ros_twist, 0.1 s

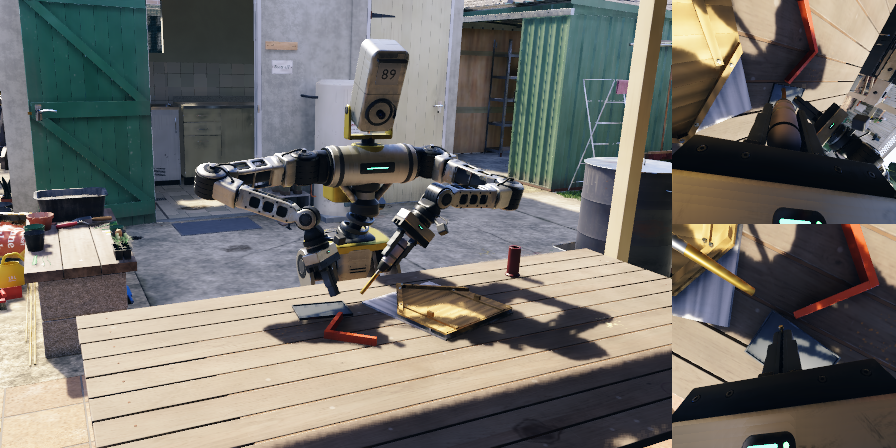R 344 -241 65, 29 26 -92, 64 -77 -1, 2. L 386 -92 160, 0 -66 -75, 0 -75 66, 32. Base. Camera 1786 -891 666, -88 40 -25, 41 91 3

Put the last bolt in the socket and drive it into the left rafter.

right_twist: {linear: {x: 0.057, y: 0.036, z: -0.009}, angular: {x: 0.35, y: -0.30, z: 1.14}}
right_gripper: {position: 0.000}
left_twist: {linear: {x: 0.000, y: 0.000, z: 0.000}, angular: {x: 0.00, y: 0.00, z: 0.00}}
left_gripper: {position: 0.022}
cmd_vel: {linear: {x: 0.000, y: 0.000}, angular: {z: 0.00}}
